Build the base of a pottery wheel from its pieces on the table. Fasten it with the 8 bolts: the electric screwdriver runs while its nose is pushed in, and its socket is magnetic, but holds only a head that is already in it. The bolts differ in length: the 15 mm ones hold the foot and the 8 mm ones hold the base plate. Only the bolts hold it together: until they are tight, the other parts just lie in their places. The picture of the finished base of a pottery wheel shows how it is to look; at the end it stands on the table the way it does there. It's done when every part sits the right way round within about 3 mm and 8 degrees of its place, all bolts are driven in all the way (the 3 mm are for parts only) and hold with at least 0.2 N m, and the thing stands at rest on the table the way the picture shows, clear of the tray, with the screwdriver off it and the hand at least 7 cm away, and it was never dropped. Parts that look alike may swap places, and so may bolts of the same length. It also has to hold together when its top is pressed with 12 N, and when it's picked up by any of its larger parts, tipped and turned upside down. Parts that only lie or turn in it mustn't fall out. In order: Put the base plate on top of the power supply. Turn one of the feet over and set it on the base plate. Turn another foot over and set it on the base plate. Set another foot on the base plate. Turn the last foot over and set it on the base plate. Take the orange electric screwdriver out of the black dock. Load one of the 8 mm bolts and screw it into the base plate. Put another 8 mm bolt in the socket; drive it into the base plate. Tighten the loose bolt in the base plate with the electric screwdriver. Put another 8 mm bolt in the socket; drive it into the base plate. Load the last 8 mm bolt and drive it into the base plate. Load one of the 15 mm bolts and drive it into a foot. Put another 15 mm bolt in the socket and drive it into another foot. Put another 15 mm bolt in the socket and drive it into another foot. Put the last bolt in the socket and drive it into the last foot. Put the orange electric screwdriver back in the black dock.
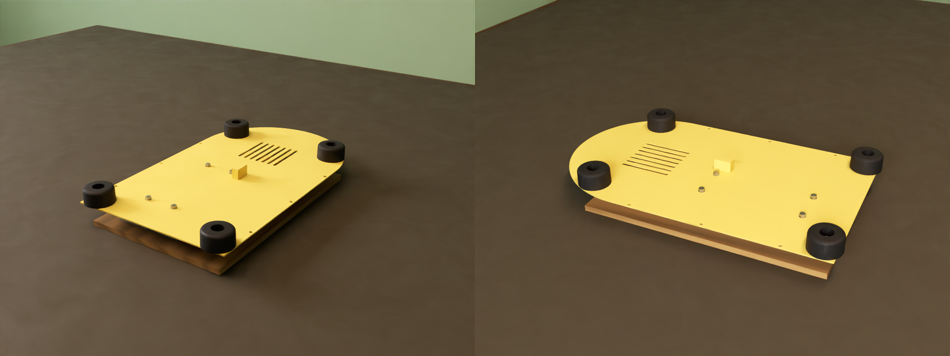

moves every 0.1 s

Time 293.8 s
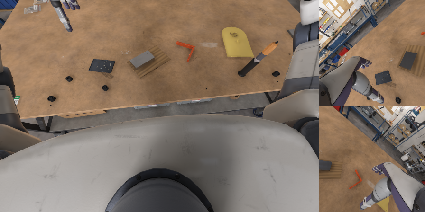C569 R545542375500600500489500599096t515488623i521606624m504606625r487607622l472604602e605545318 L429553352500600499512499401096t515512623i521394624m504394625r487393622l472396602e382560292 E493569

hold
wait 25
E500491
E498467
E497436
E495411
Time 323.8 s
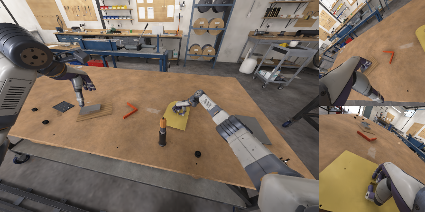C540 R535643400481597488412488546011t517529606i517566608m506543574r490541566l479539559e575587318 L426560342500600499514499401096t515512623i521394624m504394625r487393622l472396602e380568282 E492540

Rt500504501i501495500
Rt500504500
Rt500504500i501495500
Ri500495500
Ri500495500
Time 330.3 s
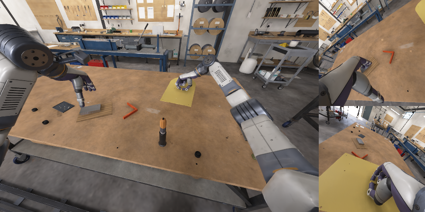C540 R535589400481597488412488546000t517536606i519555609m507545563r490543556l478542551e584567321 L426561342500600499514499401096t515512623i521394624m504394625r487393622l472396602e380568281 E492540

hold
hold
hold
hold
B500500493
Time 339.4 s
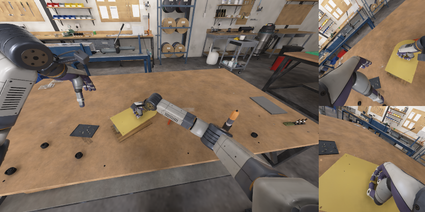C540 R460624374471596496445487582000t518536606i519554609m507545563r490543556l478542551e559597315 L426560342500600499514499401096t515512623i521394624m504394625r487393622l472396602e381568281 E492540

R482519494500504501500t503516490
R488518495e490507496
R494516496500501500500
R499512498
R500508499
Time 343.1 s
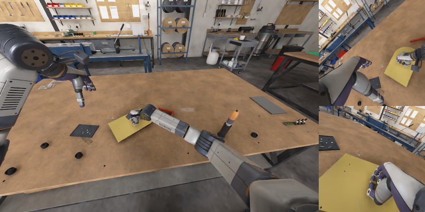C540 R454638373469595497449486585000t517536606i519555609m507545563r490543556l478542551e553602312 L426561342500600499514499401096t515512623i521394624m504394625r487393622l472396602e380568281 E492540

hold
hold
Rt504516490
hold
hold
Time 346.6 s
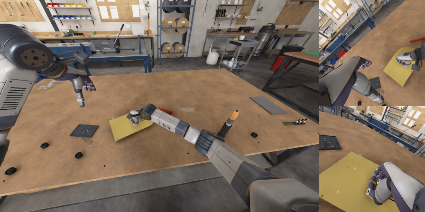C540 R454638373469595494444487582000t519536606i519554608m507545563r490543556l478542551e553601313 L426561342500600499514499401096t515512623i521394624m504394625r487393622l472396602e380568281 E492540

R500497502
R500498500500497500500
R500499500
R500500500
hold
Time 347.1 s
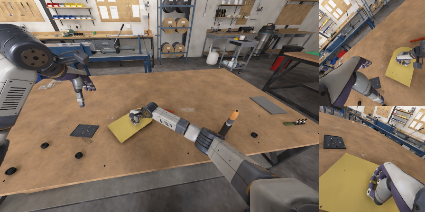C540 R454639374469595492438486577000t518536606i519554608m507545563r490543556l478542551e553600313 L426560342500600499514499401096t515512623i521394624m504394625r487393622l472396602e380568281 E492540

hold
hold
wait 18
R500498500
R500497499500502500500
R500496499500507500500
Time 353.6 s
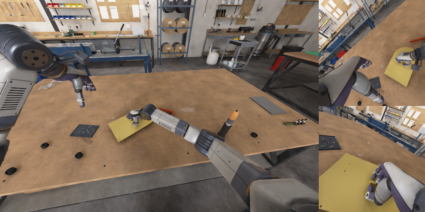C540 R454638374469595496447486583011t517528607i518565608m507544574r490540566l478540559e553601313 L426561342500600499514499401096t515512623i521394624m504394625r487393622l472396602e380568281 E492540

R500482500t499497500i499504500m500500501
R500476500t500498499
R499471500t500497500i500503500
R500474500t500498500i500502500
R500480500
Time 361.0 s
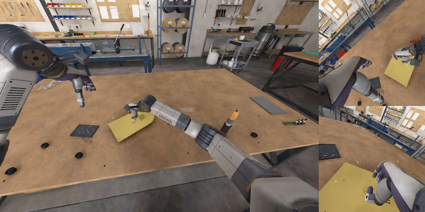C540 R454624374469595496447486583017t517524607i517570608m507544574r490540566l478540559e554596316 L426561342500600499514499401096t515512623i521394624m504394625r487393622l472396602e380568281 E492540

R500495500
R500489500
R500479500e502489506
R500469500
R500458500
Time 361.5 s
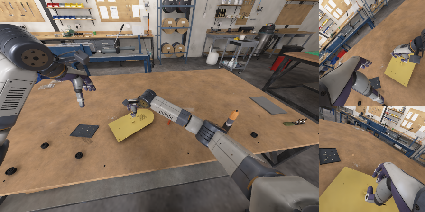C540 R454614374469595496447486584017t517524607i517570608m507544574r490540566l478540559e554593318 L426561342500600499514499401096t515512623i521394624m504394625r487393622l472396602e380568281 E492540

R501451500
R500447500
R500448500
R499447499e495470511
R500448499
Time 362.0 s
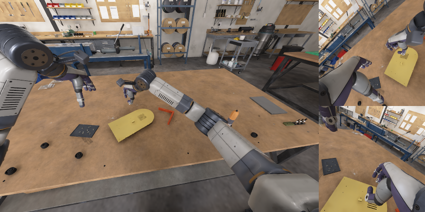C540 R454588374469595496447486584017t517524607i517570608m507544574r490540566l478540559e552580323 L426560342500600499514499401096t515512623i521394624m504394625r487393622l472396602e380568281 E492540

R500452499
R500458500
R500469501
R501479501
R500489500
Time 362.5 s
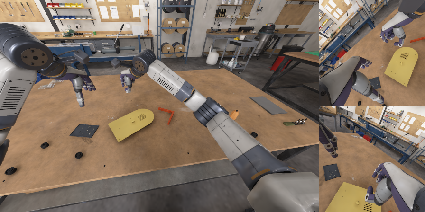C540 R454571374468595496447486584017t517524607i517570608m507544574r490540566l478540559e549569326 L426560342500600499514499401096t515512623i521394624m504394625r487393622l472396602e380568281 E492540

hold
hold
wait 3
B500496500
B500489500
B500481500
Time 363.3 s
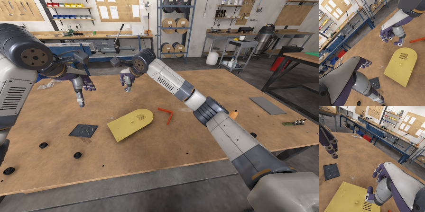C540 R454571374469595496447486584017t517524607i517570608m507544574r490540566l478540559e549569326 L426560342501600499514499401096t515512623i521394624m504394625r487393622l472396602e380568281 E492540

B500474500
B500467500
B500461500
B500455500
B500449500
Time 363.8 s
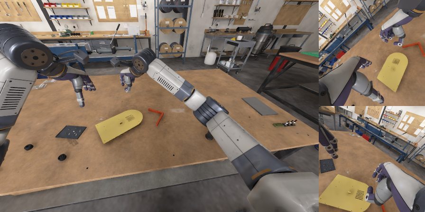C540 R454571374469595496447486584017t517524607i517570608m507544574r490540566l478540559e549569326 L426560342501600499514499401096t515512623i521394624m504394625r487393622l472396602e381568281 E492540

B500444500
B500440500
B501437500
B501434500
B500431500
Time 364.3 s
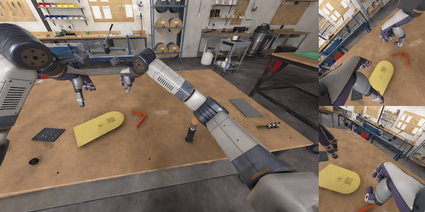C540 R454571374469595496447486584017t517524607i517570608m507544574r490540566l478540559e546569325 L426560342501600499514499401096t515512623i521394624m504394625r487393622l472396602e377568281 E492540

B500429500
B500429500
B500429500
B500431500
B501431500
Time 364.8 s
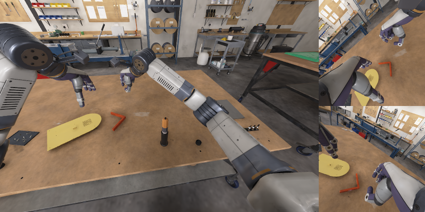C540 R454571374469595496447486584017t517524607i517570608m507544574r490540566l478540559e549569326 L426560342500600499514499401096t515512623i521394624m504394625r487393622l472396602e380568281 E492540

B501434500
B500437500
B500442500
B500446500
B500451500
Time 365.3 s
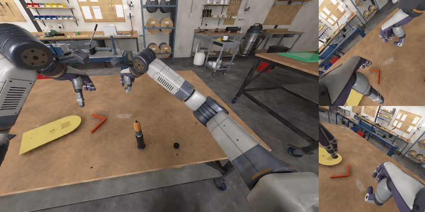C540 R454571374468595496447486584017t517524607i517570608m507544574r490540566l478540559e546569326 L426560342500600499514499401096t515512623i521394624m504394625r487393622l472396602e378568281 E492540

B500456500
R499500500 B500461500
B500469500
B500476500
B500483500
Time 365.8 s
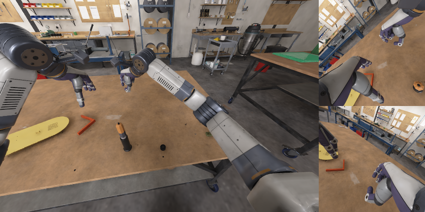C540 R454571374468595496447486584017t517524607i517570608m507544574r490540566l478540559e548569326 L426560342500600499514499401096t515512623i521394624m504394625r487393622l472396602e380568281 E492540

B500490500
hold
hold
hold
hold
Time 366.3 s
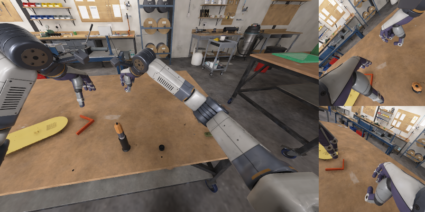C540 R454571374469595496447486584017t517524607i517570608m507544574r490540566l478540559e549569326 L426560342500600499514499401096t515512623i521394624m504394625r487393622l472396602e381568281 E492540

hold
hold
hold
hold
hold
hold
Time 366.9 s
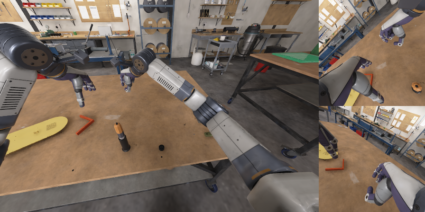C540 R454571374469595496447486584017t517524607i517570608m507544574r490540566l478540559e549569326 L426560342500600499514499401096t515512623i521394624m504394625r487393622l472396602e380568281 E492540

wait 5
Rt500497504i500504507m499500505
Rt501487514i501516516m499502523
Rt500474517i503528516m498525543
Rt500470512i504527509m500557543
Rt500477503i506519501m500559526
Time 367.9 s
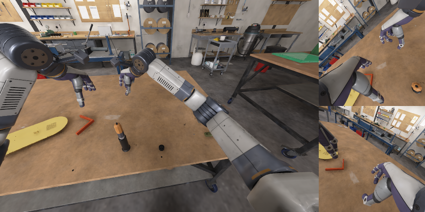C540 R454571374469595496447486584067t517500624i519598626m504566618r490540566l478540559e549569326 L426560342500600499514499401096t515512623i521394624m504394625r487393622l472396602e380568281 E492540

Rt498489499m502533507
Rt498495499m501515500
hold
hold
hold
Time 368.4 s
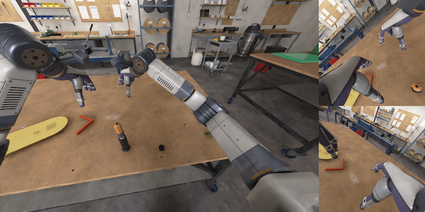C540 R454571374469595496447486584096t515488623i524605624m506606626r490540566l478540559e549569326 L426560342500600499514499401096t515512623i521394624m504394625r487393622l472396602e380568281 E492540

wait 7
Rt500501500i500499500m500499500
R504500499t500504501i500498501m500498500
R509501499t500511503i500493502m500493500r500500497l501500498
R519503498500499499500t500502501i500498501m500497500r500500501l500499501
R529504497501498498500t500502500i500498500r500500501
R540505496501497497500t499500500m501500500l500500501
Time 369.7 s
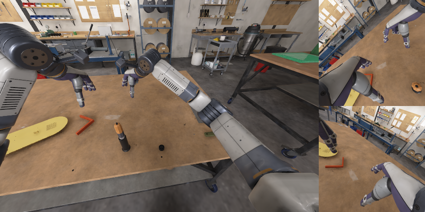C540 R461572373470595496446486583093t515493625i524601626m506602626r490540566l479539559e555571326 L426560342500600499514499401096t515512623i521394624m504394625r487393622l472396602e380568281 E492540

R546506495501497497500t500511502i500495501m500494500r500500499l500501499
R548509492501497497500t500521503i500491502m500489500r500500497l501500497
R545512490501496496500t501530501i499485503m500485500l501500497
R542517486500496495500t501525499i499487501m500488500r500500497l501501497
R539521483500496495500t501521496i499488500m500489499r500500497l501500497
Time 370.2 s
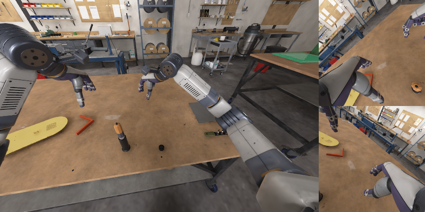C540 R483577369476597496440488579050t516522627i523587628m506587626r490540563l479540556e574577322 L426560342500600499514499401096t515512623i521394624m504394625r487393622l472396602e380568281 E492540

R537525480501495495500t499485498i501497498m500497500r500500499l500500499
R536527477501495495500t499485499i501498498m500496500r500501503l500500502
R533529475501495495500t499484499i501501498m500500501l500500503e538511480
R530531473501495494500t500495499r500501503
R527533472501494494500m500501500r500500502l500500502
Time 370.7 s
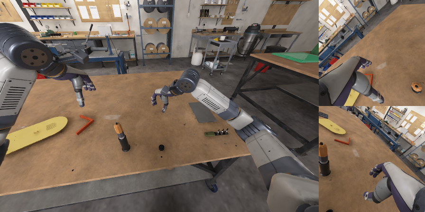C540 R501591357485599497433492574055t515512624i524582626m506582626r490541565l479540558e593583313 L426560342500600499514499401096t515512623i521394624m504394625r487393622l472396602e380568281 E492540

R524533471501494494500
R519534470502494495500
R512534470502495495500l500499501
R504535470501496495500
R495535470501496495500
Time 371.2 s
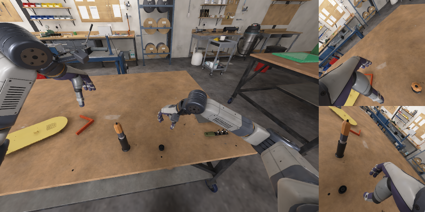C540 R509608342494600500426496568056t515511624i524582625m506583626r490541566l479539560e604589302 L426560342500600499514499401096t515512623i521394624m504394625r487393622l472396602e380568282 E492540

R488536471501496496500
R486536473501496497500
R487534479500497497500
R490531485
R494525491500499499500
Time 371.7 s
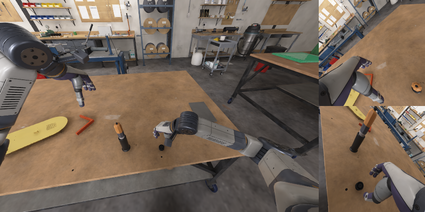C540 R504625331499600500423499563056t515511624i524582625m506583626r490541566l479539560e602597298 L426560342500600499514499401096t515512623i521394624m504394625r487393622l472396602e380568282 E492540

R497517496
R499509499
hold
hold
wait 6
R500502499t500503500i500498500m500498500
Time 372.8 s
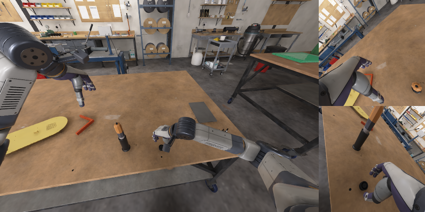C540 R503629330500600501422499563056t515511624i524582625m506583626r490541566l479539560e601600297 L426560342500600499514499401096t515512623i521394624m504394625r487393622l472396602e380568281 E492540

R501507499t500508500i500496500m500496499r500500498l500501498
R501513499t500512499i500494500m500494499r500500497l501500497
R501519499t501514498i500493499m500493498l501500497
R501521499t500497500i500499500m500499500r500500502l500500502
R501519499i500502500m500502501r500500502l500500502
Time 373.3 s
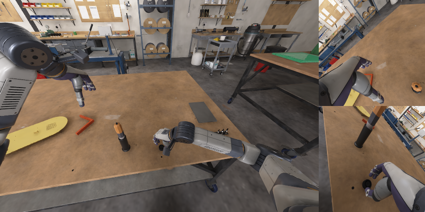C540 R503636329500600500422500563036t516524623i524575625m506576624r490540564l479539557e602602294 L426560342500600499514499401096t515512623i521394624m504394625r487393622l472396602e380568281 E492540

R500514500
R500509500r500500501
R500505500
hold
R500501500
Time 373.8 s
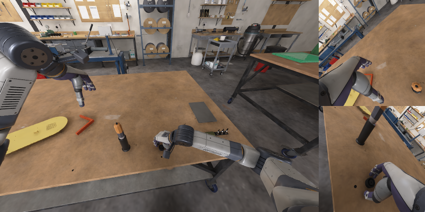C540 R503641329500600501422499563048t515515624i524578625m506578625r490540566l479539559e602603293 L426560342500600499514499401096t515512623i521394624m504394625r487393622l472396602e380568281 E492540

hold
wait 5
Rt500505500i500495500m500495500
hold
Rt500505500m500495500
Rt500504500i500495500m500495500
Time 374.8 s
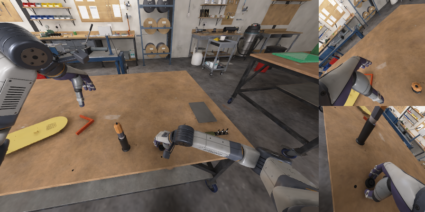C540 R503641329500600501422499563038t515520624i524573625m506573625r490540566l479539559e602603293 L426560342500600499514499401096t515512623i521394624m504394625r487393622l472396602e380568281 E492540

Rt500504500m500495500
Rt500504500i500496500m500495500
Rt500504500i500496500m500495500
Rt500504500i500496500m500495500
Rt500504500i500496500m500495500
Rt500501500i500499500m500499500
Rt500507498i500498499m500497498r500500499
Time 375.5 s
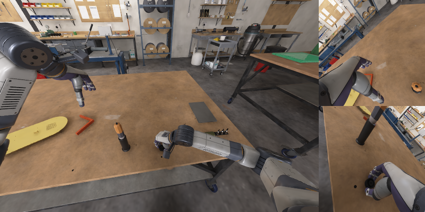C540 R503641329500600501422499563027t515524625i524567626m506566626r490540566l479539559e602603293 L426560342500600499514499401096t515512623i521394624m504394625r487393622l472396602e380568281 E492540

Rt501513497i499495499m500495498r500500497l500500498
Rt501515496i499494498m500493497
Rr500500497l501500497
Ri499492498m500492497r500500497
Rl501501497
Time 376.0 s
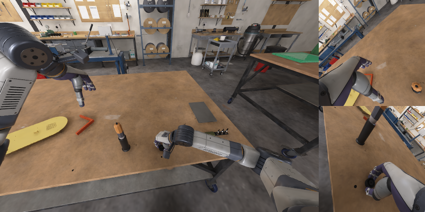C540 R503641329500600501422499563025t516526624i524567625m506566625r490540562l479539556e602603293 L426560342500600499514499401096t515512623i521394624m504394625r487393622l472396602e380568281 E492540

Rr500500497
Rt501514497r500500497l500500498
Rl500500498
Rr500501497l500500498
Ri499493498l500501498
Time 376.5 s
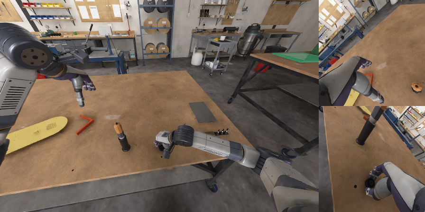C540 R503641329500600501422499563025t516526624i524566625m506566625r491540558l479540553e602603293 L426560342500600499514499401096t515512623i521394624m504394625r487393622l472396602e380568281 E492540

hold
Rr499501499l500501499
Rl500501499
Rr499501499
Rr500501499
Rl500501500
hold
Rr500501500
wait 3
R500498500
R500495500
